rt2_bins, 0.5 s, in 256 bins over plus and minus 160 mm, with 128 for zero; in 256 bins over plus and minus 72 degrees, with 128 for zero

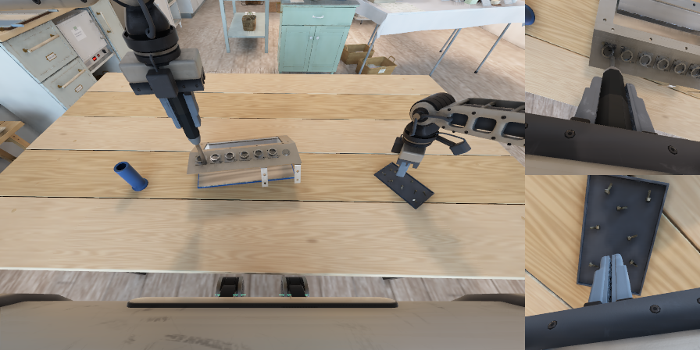R 441 -436 37, -15 -21 -97, -82 57 0, 2. L 417 156 251, 0 0 -100, 13 -99 0, 28. Base. Head 0 55. Camera 112 0 489, 57 0 -82, 0 -100 0

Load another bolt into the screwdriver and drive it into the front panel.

0 128 128 128 128 128 128 255 128 128 127 128 128 128 254 128 128 128 128 128
